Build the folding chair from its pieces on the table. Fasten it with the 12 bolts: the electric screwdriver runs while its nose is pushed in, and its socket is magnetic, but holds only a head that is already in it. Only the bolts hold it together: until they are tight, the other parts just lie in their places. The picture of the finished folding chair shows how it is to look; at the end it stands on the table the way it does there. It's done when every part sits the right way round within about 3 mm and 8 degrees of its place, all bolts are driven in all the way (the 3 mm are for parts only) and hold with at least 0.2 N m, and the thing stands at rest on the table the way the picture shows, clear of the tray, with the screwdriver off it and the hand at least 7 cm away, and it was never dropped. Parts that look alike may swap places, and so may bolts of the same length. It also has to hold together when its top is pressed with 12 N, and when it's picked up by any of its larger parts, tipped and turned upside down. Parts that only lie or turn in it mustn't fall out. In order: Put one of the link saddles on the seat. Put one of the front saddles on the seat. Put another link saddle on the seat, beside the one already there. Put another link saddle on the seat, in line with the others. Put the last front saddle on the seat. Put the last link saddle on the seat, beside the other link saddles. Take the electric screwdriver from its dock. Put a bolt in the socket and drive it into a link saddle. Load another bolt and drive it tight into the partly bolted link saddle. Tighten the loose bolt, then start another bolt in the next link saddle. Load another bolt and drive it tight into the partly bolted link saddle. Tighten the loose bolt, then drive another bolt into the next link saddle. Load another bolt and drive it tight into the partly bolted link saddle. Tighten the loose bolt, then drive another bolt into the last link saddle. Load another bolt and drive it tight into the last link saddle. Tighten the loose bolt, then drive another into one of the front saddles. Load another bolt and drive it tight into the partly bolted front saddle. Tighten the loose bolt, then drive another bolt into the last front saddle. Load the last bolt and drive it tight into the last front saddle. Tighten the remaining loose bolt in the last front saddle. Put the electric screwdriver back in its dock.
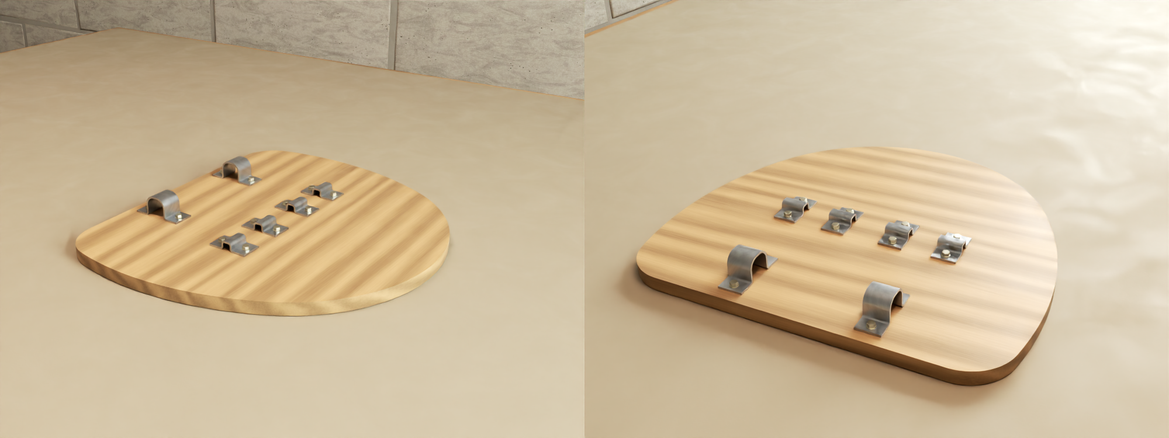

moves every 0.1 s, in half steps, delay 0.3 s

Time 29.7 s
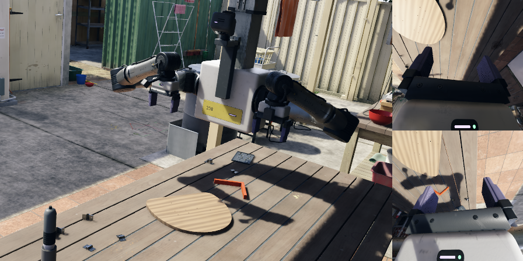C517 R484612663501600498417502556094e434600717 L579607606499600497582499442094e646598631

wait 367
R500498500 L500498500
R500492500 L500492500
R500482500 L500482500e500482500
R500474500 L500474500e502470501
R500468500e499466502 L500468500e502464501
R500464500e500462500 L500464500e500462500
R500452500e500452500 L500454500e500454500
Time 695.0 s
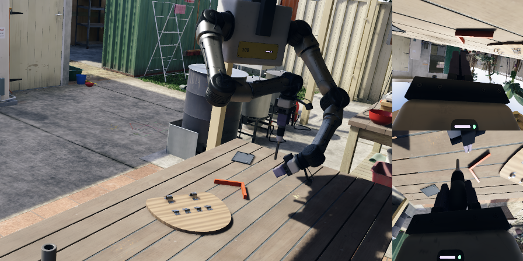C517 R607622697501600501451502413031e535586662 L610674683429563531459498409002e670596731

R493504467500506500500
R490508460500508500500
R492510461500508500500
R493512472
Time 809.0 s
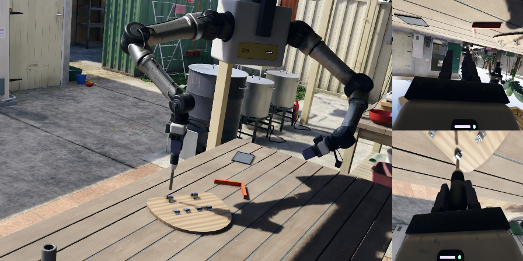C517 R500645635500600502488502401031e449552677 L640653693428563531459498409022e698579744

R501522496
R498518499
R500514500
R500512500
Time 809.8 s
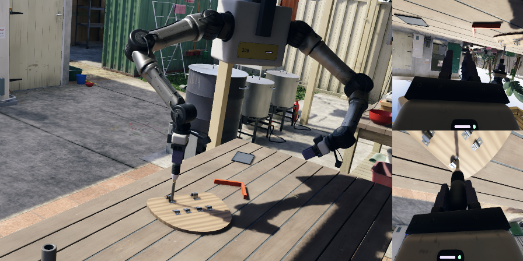C517 R501653632500600502488502401031e454557674 L640653693428563531459498409022e698579745

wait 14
R500500500
R502502501
R502504501
R501506498
R500506497
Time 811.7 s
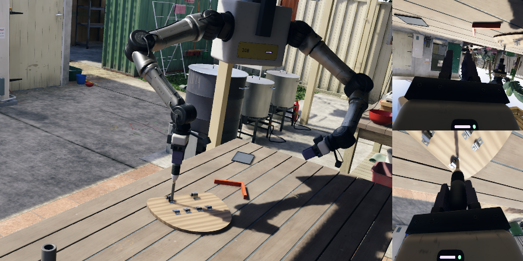C517 R501653633500600502488502401031e454557674 L640653693428563531459498409022e698579744

R498506499
R500510500
R500512500
R500510500
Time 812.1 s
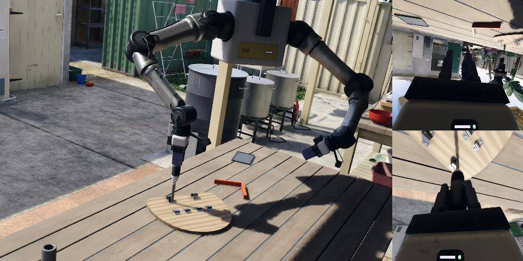C517 R502654632500600502488502401031e454558674 L640653693428563530459498409022e698579744

R499510502
R500510503
R502510501
hold
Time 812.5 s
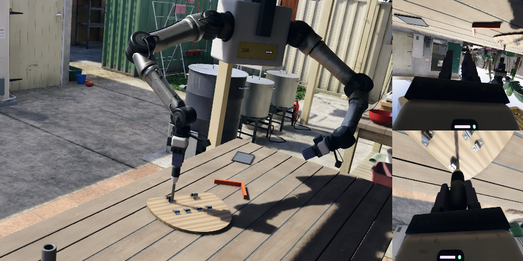C517 R502655632500600502488502401031e455558674 L640653693428563530459498409022e698579744

hold
hold
R500508503
hold
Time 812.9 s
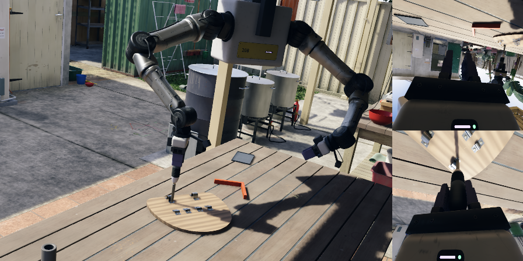C517 R502655632500600502488502401031e455558674 L640653693428563531459498409022e698579744

hold
hold
hold
R500508503
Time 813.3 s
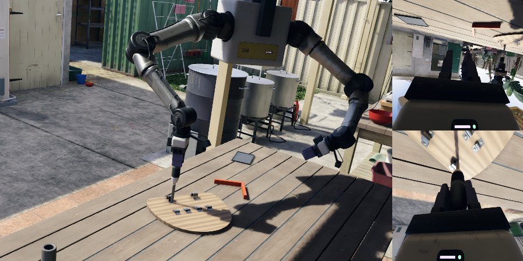C517 R502656632500600502488502401031e455558674 L640653693428563531459498409022e698579744

hold
hold
R500508500
hold
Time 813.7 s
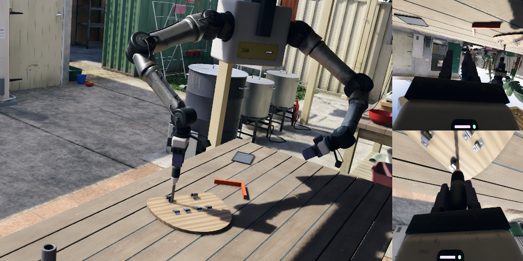C517 R502656632500600502488502401031e455559674 L640653693428563531459498409022e698579744

hold
hold
hold
hold
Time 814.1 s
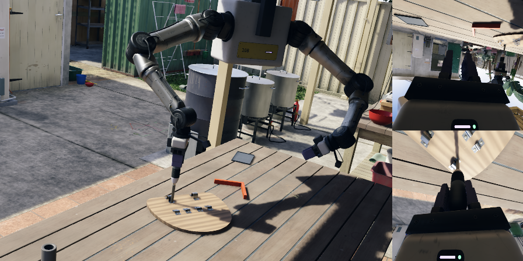C517 R502656632500600502488502401031e455559674 L640653693428563530459498409022e698579745

hold
hold
hold
hold
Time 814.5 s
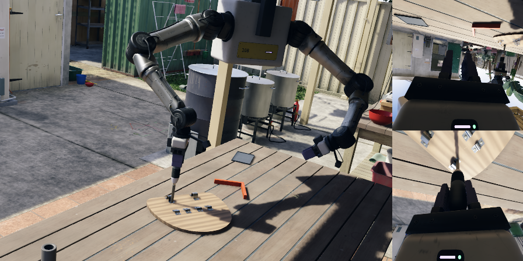C517 R502656632500600502488502401031e455559674 L640653693428563531459498409022e698579744

hold
R500478500
R498444499
R498436499
R498452499
R503476500
hold
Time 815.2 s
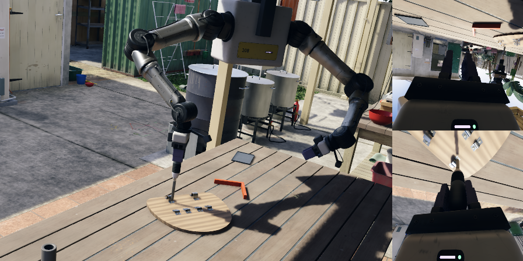C517 R501647632500600501488501401031e452554675 L640653693428563531459498409022e698579745

R500498500
hold
hold
hold
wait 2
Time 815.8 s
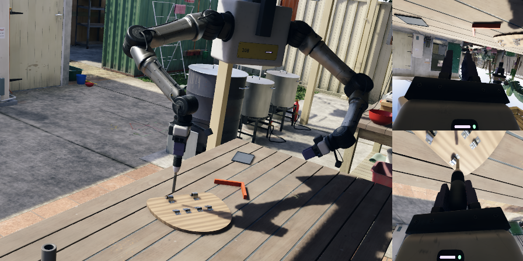C517 R502645632500600502488502401031e451553676 L640653693428563531459498409022e698579744

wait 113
B502496500
B506490500
B512482500
B517475500
B521468500
B525461500
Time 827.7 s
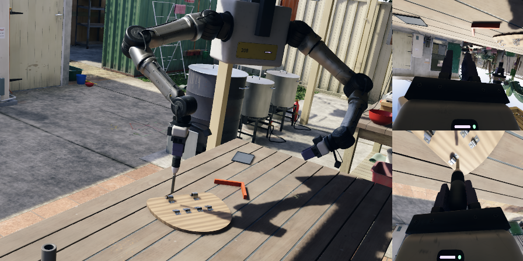C517 R499645629500600502488502401031e448553672 L638653690428563531459498409022e695579741

B529455500
B533451500
B535447500
B537444499
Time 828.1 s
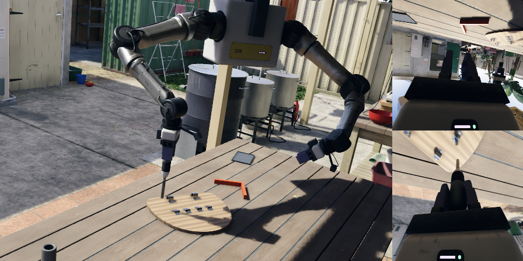C517 R489645613500600502488502401031e438553656 L627653674428563531459498409022e685579725

B538442499
B539441500
B539441500
B538442500
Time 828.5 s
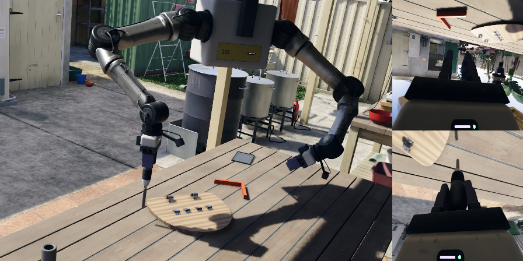C517 R473645589500600501487501401031e422553633 L611653649428563531459498409022e669579701

B537445500
B535448500
B532451500
B528456500
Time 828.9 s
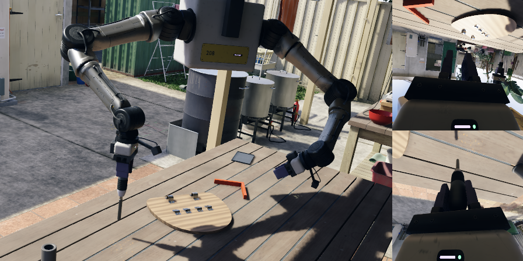C517 R456645564500600502487501401031e406553608 L595653624428563531459498409022e653579676

B525462500
B521469500
B516476500
L500500503 B511483500
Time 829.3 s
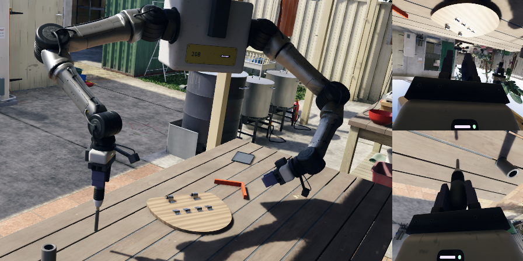C517 R444644545500600501487501401031e393553589 L582653605428563531459498409022e641579657

B506490499
hold
hold
hold
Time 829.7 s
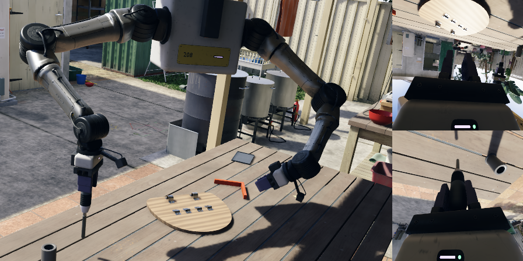C517 R439644537500600501487501401031e388553581 L577653597428563531459498409022e635579649

hold
hold
hold
hold
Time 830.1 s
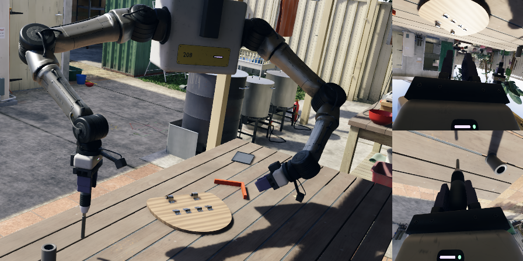C517 R439645537500600501487502401031e388553581 L577653598428563531459498409022e635579649

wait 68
R498496499
R495486494500496500500
R492470484500492500500
R486444472500486500500
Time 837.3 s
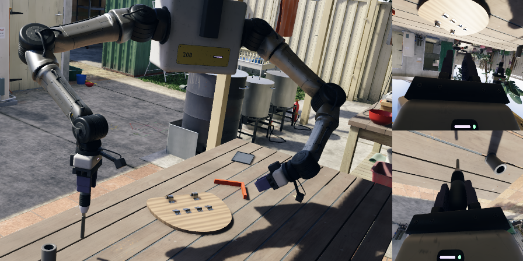C517 R439645537500600502487502401031e388553581 L577653597428563531459498409022e635579649

R482422458500480500500
R476412449500476500500
R472416441500472500500
R468430433500466500500
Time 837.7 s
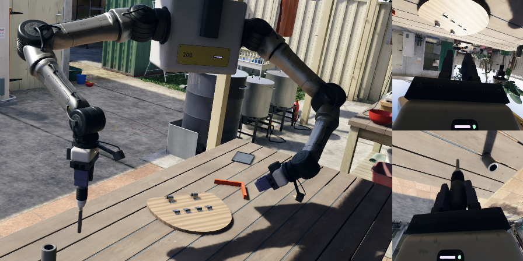C517 R436634532500600502497502400031e386549582 L577653597428563531459498409022e635579649

R469448426498460499500
R470476421498460499500
R470500421500462500500
R476512439500470500500 L500500500
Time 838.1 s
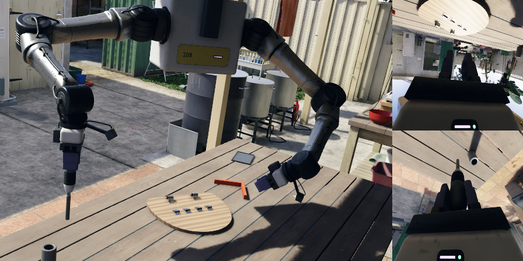C517 R429619517500600502522502402031e386545581 L577653597428563531459498409022e635579649

R485512461500480500500
R492508481499490502500
hold
hold
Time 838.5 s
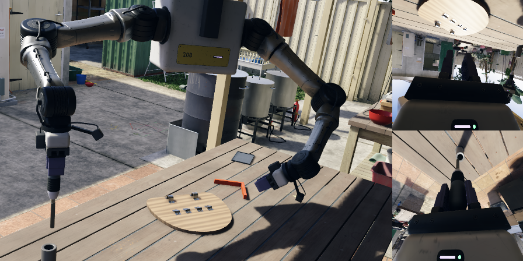C517 R425620504500600502543502410031e392548575 L577653597428563531459498409022e635579649

hold
hold
hold
hold
R498498499
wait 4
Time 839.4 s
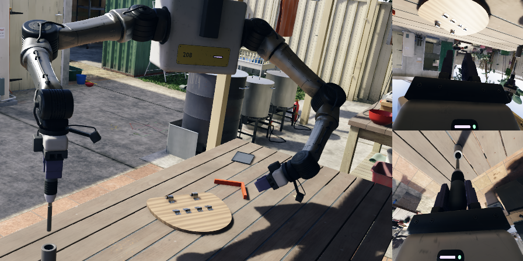C517 R424621503499600502544502410031e393549575 L577653597428563531459498409022e635579649

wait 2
R500502500
R501510498
R501520498
R503534500
R503548500e514514491
R504558498
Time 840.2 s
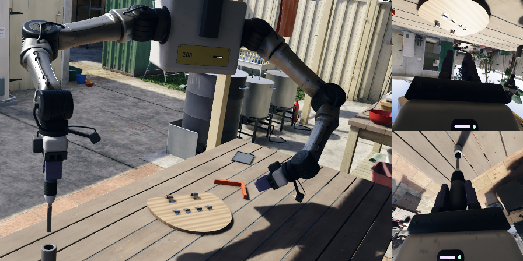C517 R424623503499600502544502410031e394550574 L577653597428563531459498409022e635579649

R501560496
R498566499
R497566500
R501560498
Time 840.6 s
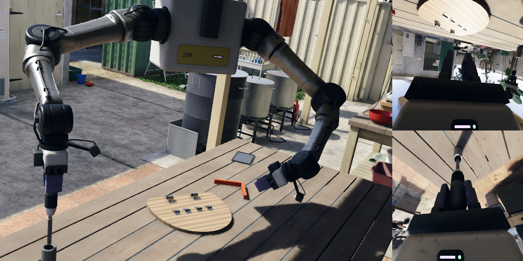C517 R425634503499600502544502410031e398554572 L577653597428563531459498409022e635579649

R501546498
R500530500
R499516502
R498506499
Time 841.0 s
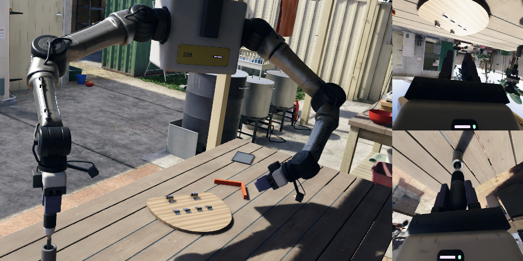C517 R425647503499600502544502410031e403561570 L577653597429563531459498409022e635579649

hold
hold
hold
hold
